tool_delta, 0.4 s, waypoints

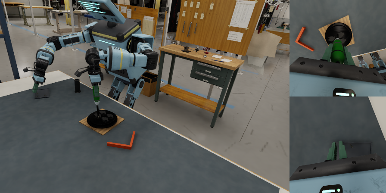R -737 649 1173, -30 92 -24, -61 1 79, 9. L -230 480 910, 3 100 9, -39 -7 92, 33. Base. Camera 1466, 4 47 88, 100 -10 0

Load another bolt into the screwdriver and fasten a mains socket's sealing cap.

R500500500500500500501 L500500505500500500467 B500500500
